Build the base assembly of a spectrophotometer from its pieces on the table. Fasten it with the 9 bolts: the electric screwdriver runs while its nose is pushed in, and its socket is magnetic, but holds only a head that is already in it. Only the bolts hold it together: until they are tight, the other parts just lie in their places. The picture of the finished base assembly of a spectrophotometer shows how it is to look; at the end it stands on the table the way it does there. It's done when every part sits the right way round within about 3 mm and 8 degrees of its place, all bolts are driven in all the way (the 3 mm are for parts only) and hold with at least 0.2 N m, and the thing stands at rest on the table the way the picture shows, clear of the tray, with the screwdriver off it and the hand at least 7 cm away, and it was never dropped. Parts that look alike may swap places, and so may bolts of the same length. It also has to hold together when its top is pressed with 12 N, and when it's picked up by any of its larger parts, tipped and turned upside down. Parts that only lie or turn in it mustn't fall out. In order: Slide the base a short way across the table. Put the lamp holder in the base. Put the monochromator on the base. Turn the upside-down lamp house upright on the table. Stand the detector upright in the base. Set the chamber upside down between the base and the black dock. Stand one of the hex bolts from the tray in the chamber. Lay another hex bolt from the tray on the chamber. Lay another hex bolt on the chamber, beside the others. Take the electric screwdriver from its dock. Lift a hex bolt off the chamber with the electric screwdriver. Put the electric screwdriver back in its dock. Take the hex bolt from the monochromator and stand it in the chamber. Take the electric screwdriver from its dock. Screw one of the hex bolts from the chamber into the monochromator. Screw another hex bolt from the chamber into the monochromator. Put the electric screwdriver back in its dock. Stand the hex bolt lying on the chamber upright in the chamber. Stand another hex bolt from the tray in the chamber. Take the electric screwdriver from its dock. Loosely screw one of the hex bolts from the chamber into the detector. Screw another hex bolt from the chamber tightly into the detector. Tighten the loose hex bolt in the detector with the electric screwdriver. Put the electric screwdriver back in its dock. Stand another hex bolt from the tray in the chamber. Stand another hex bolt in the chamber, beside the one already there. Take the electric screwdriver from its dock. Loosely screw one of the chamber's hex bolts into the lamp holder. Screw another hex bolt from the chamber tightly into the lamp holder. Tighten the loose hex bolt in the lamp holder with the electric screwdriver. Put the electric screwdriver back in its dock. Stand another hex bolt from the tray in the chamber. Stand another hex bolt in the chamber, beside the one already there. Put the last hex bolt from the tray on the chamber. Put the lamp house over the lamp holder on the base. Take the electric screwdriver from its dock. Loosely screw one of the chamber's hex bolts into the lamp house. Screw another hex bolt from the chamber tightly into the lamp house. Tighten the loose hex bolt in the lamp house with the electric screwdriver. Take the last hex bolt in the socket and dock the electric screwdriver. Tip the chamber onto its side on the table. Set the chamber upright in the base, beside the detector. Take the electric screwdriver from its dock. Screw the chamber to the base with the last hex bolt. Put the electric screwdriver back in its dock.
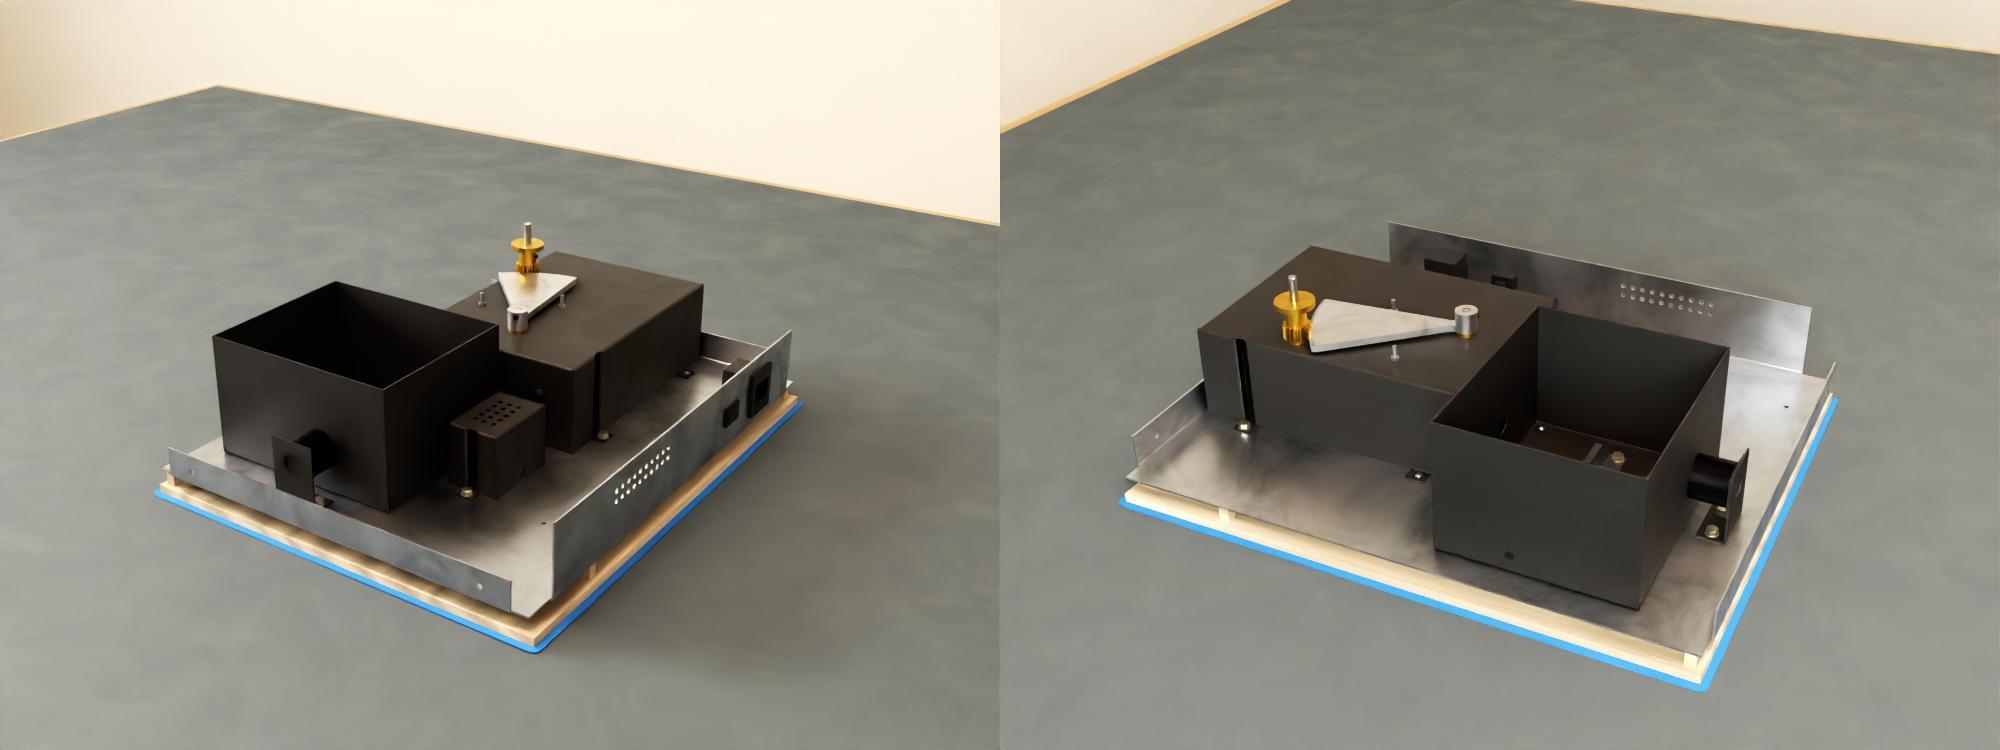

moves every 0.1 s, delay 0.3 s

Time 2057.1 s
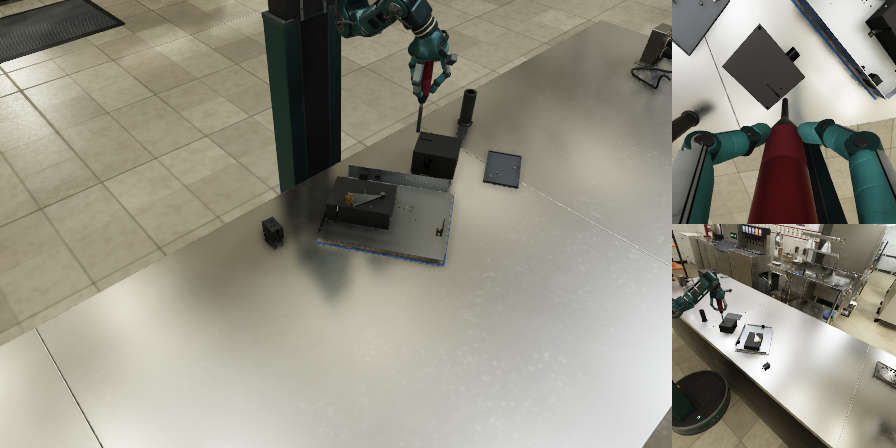C544 R557675558500600501400500503028t500478652i520512651m481511652e513650609

R496496465500517500500t501525487i462491477m533491481
R496497462500518500500t501525487i462491477m533491480
R496498462499519501500t501525487i462491477m533491480
R495498461499519501500t501525487i462491477m533491481
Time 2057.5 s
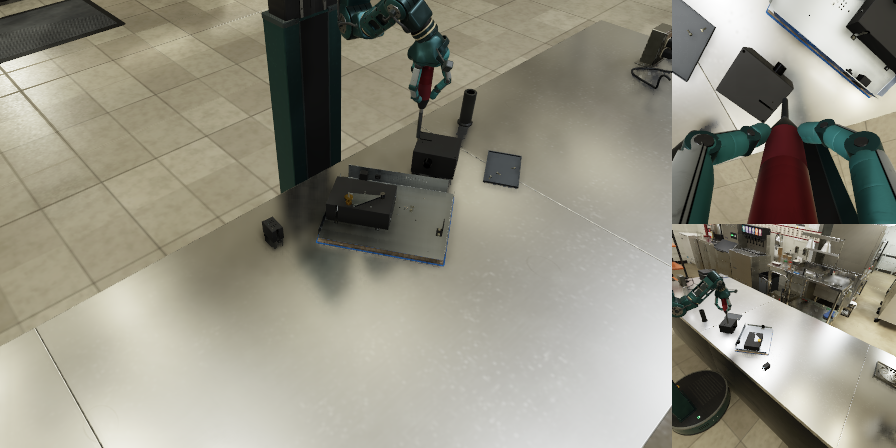C544 R555674546501600501403500523028t500478652i520512651m481511652e515649602

R495499462499519500500t501525487i462491477m533491481
R495499462499519500500t501525487i462491477m533491481
R496499462499519500500t501525487i462491477m533491481
R496499461499519500500t501525487i462491477m533491481
